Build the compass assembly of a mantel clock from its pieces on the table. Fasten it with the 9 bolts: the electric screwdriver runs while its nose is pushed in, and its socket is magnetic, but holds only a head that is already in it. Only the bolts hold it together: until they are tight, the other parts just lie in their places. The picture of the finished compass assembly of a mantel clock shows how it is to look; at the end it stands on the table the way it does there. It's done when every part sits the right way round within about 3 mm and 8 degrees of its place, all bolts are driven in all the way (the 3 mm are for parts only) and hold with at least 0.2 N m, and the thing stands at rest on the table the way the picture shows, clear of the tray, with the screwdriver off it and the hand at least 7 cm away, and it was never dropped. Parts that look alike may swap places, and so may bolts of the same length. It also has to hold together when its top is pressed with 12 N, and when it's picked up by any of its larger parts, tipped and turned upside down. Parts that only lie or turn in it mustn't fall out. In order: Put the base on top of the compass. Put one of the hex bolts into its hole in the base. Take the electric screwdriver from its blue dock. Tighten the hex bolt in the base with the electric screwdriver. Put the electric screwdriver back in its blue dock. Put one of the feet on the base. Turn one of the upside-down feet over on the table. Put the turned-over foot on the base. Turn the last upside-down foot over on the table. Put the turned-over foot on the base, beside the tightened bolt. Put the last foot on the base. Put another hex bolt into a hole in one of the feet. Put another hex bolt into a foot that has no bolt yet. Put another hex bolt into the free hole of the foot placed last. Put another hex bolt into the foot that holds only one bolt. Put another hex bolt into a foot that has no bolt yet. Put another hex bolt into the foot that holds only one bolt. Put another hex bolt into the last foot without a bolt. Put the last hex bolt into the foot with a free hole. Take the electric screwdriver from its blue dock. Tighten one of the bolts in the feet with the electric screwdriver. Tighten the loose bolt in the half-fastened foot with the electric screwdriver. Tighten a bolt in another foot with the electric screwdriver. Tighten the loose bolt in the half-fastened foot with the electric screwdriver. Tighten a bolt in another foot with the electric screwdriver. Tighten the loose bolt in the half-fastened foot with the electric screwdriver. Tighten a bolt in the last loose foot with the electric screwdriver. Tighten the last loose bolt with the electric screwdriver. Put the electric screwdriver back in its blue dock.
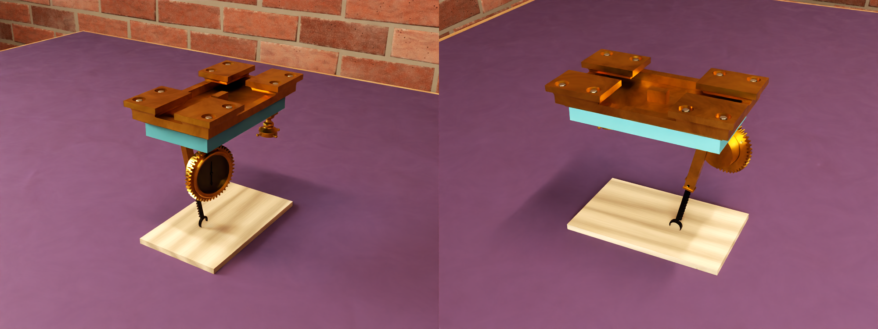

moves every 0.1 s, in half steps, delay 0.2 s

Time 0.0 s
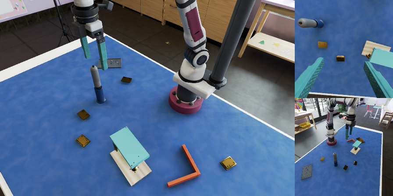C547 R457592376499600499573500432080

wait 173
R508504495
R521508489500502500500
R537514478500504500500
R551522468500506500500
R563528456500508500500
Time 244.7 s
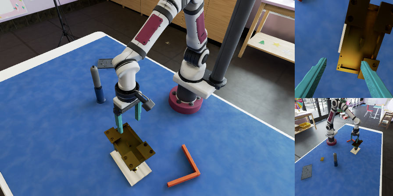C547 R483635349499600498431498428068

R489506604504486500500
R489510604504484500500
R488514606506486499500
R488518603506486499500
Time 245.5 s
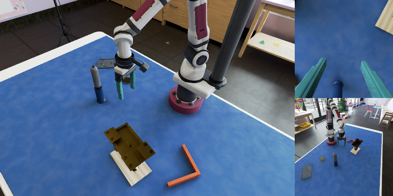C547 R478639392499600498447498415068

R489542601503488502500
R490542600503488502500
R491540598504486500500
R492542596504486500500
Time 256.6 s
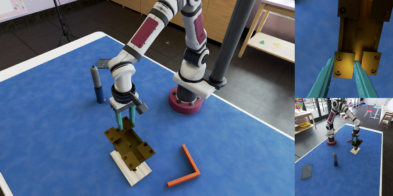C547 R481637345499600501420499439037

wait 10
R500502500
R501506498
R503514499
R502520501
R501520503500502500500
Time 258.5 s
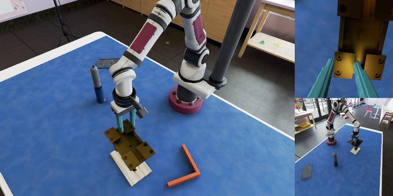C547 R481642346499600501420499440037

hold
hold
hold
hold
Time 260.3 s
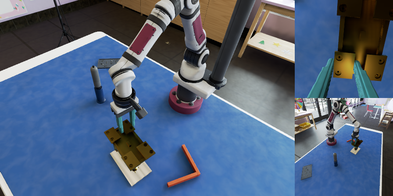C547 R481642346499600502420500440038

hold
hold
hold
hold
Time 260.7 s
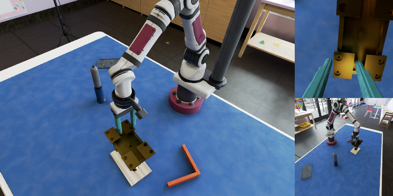C547 R481642346499600501420500440046

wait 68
R502496501
R502488501
R499476506499504502500
R492468516499508502500
R485470540497518501500
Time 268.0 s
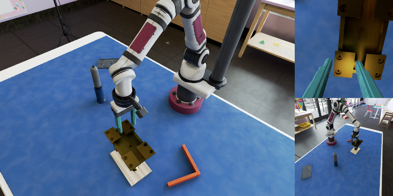C547 R481639346499600501419499441046

R476476565497530501470
R469484584496542502500
R461490596498548503500
R458496601498550503500
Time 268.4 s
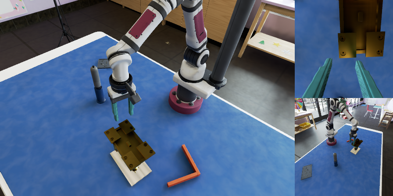C547 R476634358498600498409497458043

R458502601498552503500
R461504603498552503500
R464504607498552503500
R467502606498552503500
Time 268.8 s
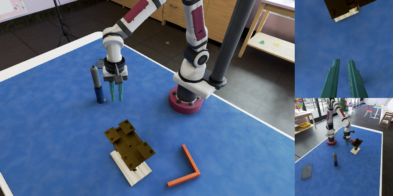C547 R468634379495600496400495493016

R467498606500552504500
R464502603500552504500
R462508599500552504500
R460514598500552504500
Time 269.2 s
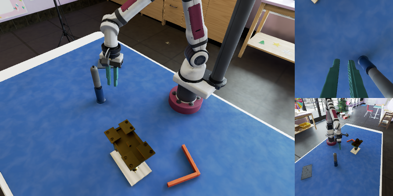C547 R461634401491600495405493530016

R462516599499550502500
R462520599498548503500
R463526597500548504500
R461530596500548504500
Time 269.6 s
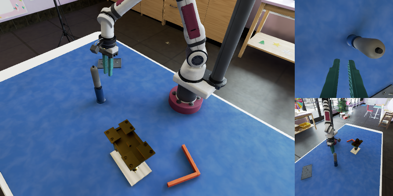C547 R453637421489599495422494562016

R459532597500548504500
R459534597500548504500
R461538596498548503500
R464540595498548503500
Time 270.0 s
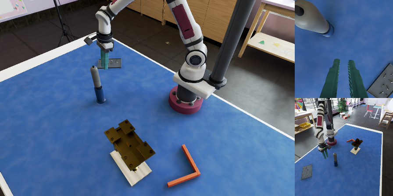C547 R445644441486599497447494585016

R463542593500548504500
R463544593500546504500
R465548594500544504500
R468550593500544504500
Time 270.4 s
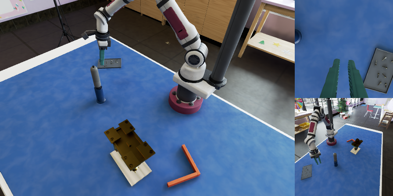C547 R438652460484599500478497598016

R468552593500546504500
R470554590500544504500
R470554585500542504500
R476554572500534504500
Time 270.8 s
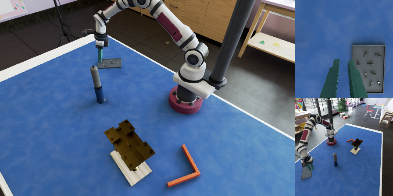C547 R431663479483598503509499600016

R481550557500526504500
R488540535501516503500
R492526516
R496514507503502502500
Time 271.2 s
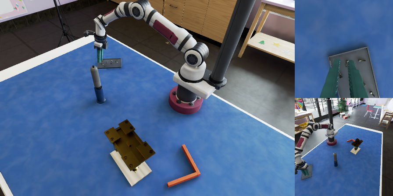C547 R427672491482598504528501596016

hold
hold
hold
hold
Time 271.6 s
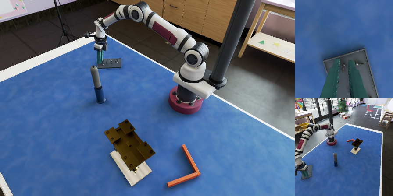C547 R427674492481598506529500596016

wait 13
R500500500500502500500
R502502501500504500495
R502504501
R502504501500502500500
R501506498500502500500
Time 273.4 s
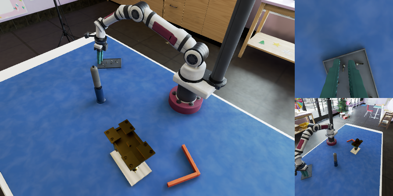C547 R427674492481598506531500595011

R501506498
R500508500
R500506500
R500506500
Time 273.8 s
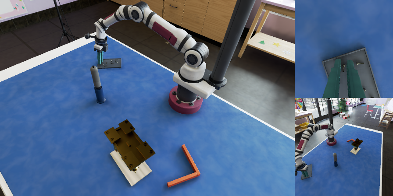C547 R427676492481598506532500595011

R500506500
R500506500
R502504501
hold
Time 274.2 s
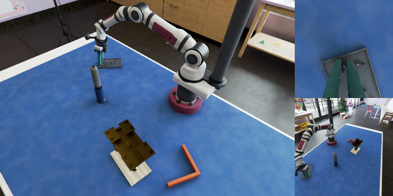C547 R427677492481598506532500595011

R499502502
R500502500500500500489
hold
hold
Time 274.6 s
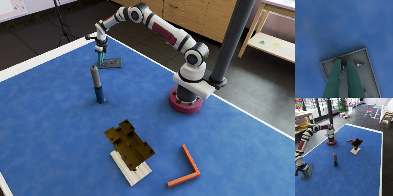C547 R427677492481598506532500595011

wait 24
R500500500
R500496500
R498488499499500502500
R498470492498498503500
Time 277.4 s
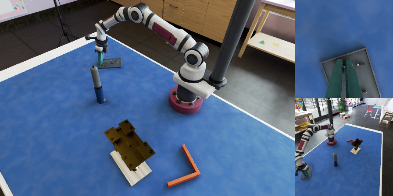C547 R428677492481598506532500595006

R499452483496492507500
R500436469493486512500
R503426457489482517500
R505418442487480520500
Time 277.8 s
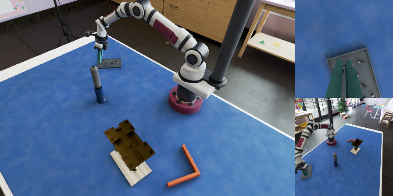C547 R427668488476597503527504596006

R507416432483476523500
R508416427483474523500
R508418430483476523500
R508422427483476523500
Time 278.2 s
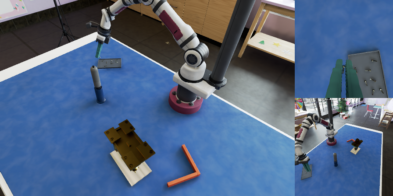C547 R429651476461592490510515598006

R509426421485474524500
R514428414484474525500
R517428412482474524500
R520432407482472524500
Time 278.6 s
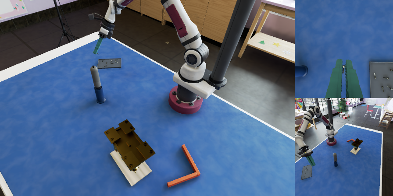C547 R432636460450583475491524597006

R518438403484472525500
R517444405484472525500
R519446408482472524500
R523452406482472524500
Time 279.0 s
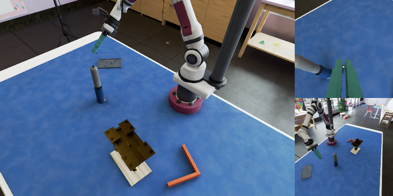C547 R436623441442570457468530590006

R525458403483472527500
R525466400483472527500
R524474397484472525500
R526486394484472525500
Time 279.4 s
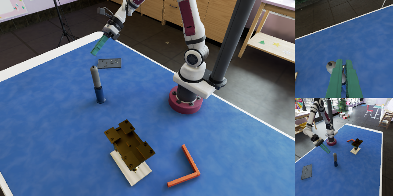C547 R441615421441553440447531579006

R530496391484474525500
R530506391482474524500
R530514391485474524500
R531522397485474524500
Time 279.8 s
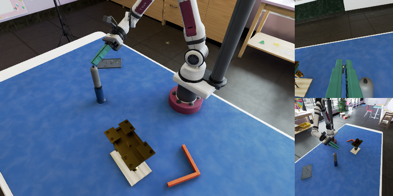C547 R446614399445537425429527565006

R533530402486476522500
R534530408486476522500
R534528408486476522500
R535528406487478520500
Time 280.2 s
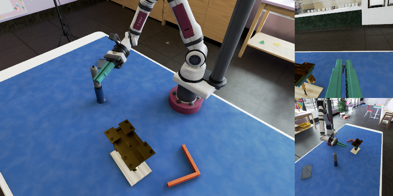C547 R453620378454521414415520549006

R530530406489478521500
R530532403489480521500
R528532402488480519500
R530534410489482517500
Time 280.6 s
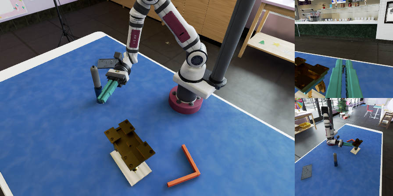C547 R459626358466507406407510534006

R532532423492484514500
R524524442495490511500
R513516461497494508500
R505508480498496503500
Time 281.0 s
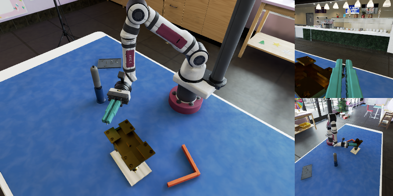C547 R465632342476499403403502524006

hold
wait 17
R500502500
R498506499
R497508498
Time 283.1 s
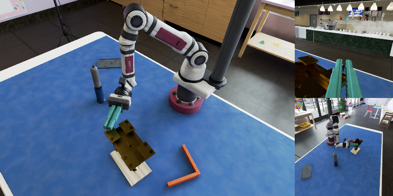C547 R466633340478497402402500522006

R497510498
R497512498
R498512499
R500510500
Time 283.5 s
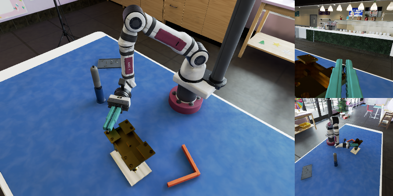C547 R465635339478497402402500522006

R500506500
R500504500
hold
R498502499
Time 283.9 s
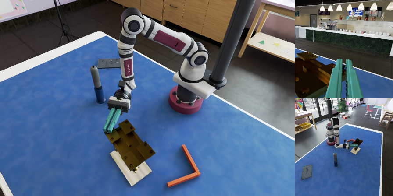C547 R465636339478497402402500522006

hold
hold
hold
hold
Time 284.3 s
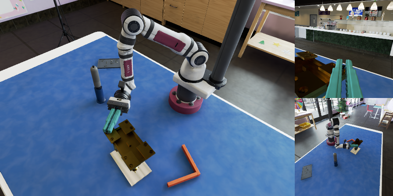C547 R465637339478497402402500522006

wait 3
R500502500
R500504500500500500515
R500502500500500500507
hold
R500500500
hold
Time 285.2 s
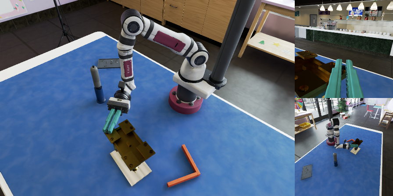C547 R465637339478497402402500522013

hold
hold
hold
hold
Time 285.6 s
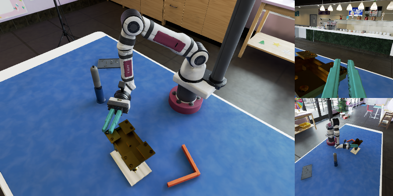C547 R465637339478497402402500522013

hold
hold
hold
hold
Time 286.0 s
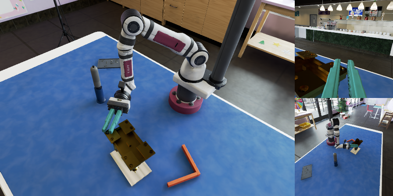C547 R465637339478497402402500522013

hold
hold
hold
hold
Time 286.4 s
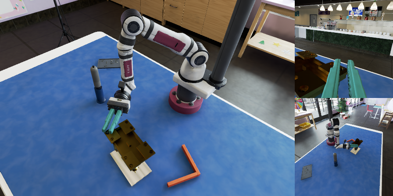C547 R465637339478497402402500522013

hold
hold
hold
hold
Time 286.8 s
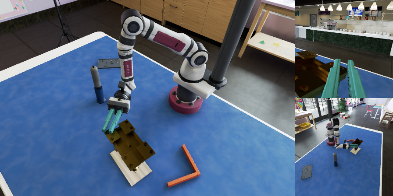C547 R465637339478497402402500522013

hold
hold
hold
hold
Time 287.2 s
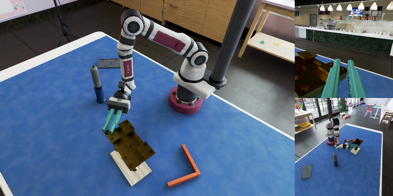C547 R465637339478497402402500522013

hold
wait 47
R500496500
R500490500
R499478506503500499500
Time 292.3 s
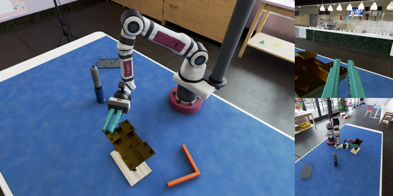C547 R465637339478497402402500522013

R496468518506500499500
R489456536510500499500
R486446553515500498503
R483444569521500497500
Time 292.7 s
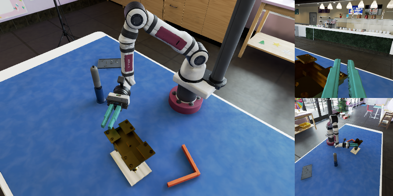C547 R464631343478501402402500522013

R480444582525500494500
R479448591525500494500
R480454593526500495500
R480462596529500495500
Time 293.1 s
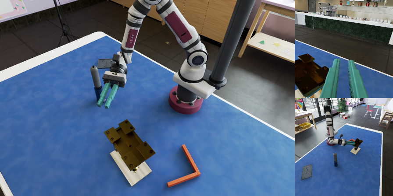C547 R460619359478518404403500523016

R480472596529502495500
R477482597529502495500
R474488599529500495500
R473496601530500493500
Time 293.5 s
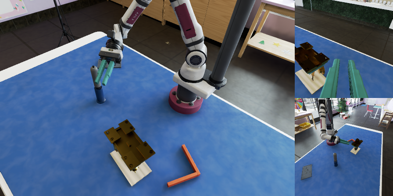C547 R455612379478538410403499524016

R474502602530500493500
R474510602529500495500
R475518600529502495500
R474526599530502493500
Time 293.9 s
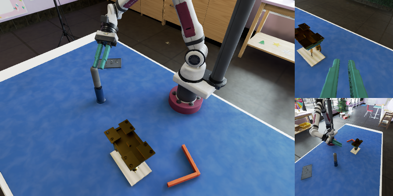C547 R450612400480556420403498523016

R474534599530502493500
R475540600531500496500
R476544603531500496500
R474548602529502495500
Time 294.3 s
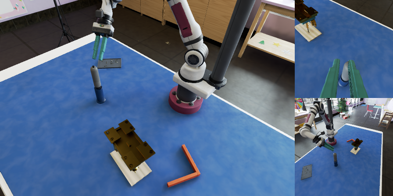C547 R445618421482572433403497523016

R475554597529502495500
R477558597529502495500
R482560597529500495500
R482560593528500496500
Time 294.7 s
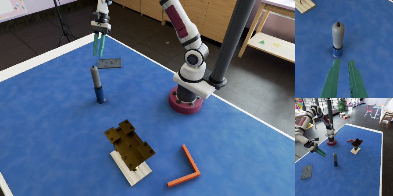C547 R440628441485585449403497523016

R480560589528502496500
R480562589528502496500
R479566591528500496500
R483570588526500495500
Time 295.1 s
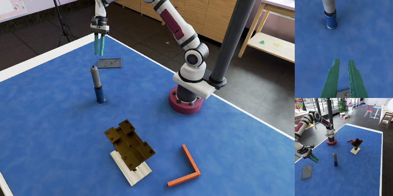C547 R436640460488593465403496523016

R484572587526502495500
R482572585526502495500
R478568585528500496500
R478568581525500497500
